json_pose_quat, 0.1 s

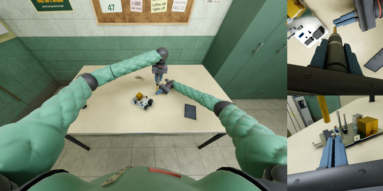R 777 -136 65, -57 82 -5, 82 57 1, 2. L 771 -130 237, 0 0 -100, 0 -100 0, 30. Base. Head -1 47. Camera 146 -4 732, 67 -1 -74, -1 -100 0
{"right": {"position": [0.777, -0.136, 0.065], "rotation": [0.611, -0.334, -0.642, -0.322], "gripper": 0.002}, "left": {"position": [0.771, -0.130, 0.237], "rotation": [0.001, 1.000, 0.001, -0.001], "gripper": 0.030}, "base": [0.000, 0.000, 0.000], "head": [-0.011, 0.825]}

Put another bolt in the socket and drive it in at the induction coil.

{"right": {"rotation": [0.610, -0.335, -0.642, -0.321], "gripper": 0.005}, "left": {"position": [0.773, -0.130, 0.233], "rotation": [0.000, 1.000, 0.001, -0.002], "gripper": 0.000}}
